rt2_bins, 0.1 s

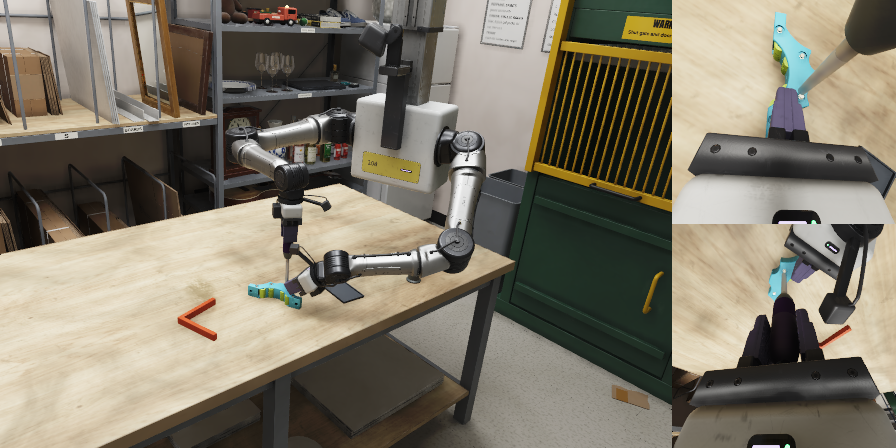R 535 -100 208, 0 0 -100, 73 69 0, 29. L 553 -74 57, 7 -79 -60, -100 -9 0, 0. Base. Camera 1685 657 834, -81 -43 -39, -49 87 7

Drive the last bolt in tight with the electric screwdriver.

0 128 129 128 128 128 128 255 128 128 128 128 128 128 255 128 128 128
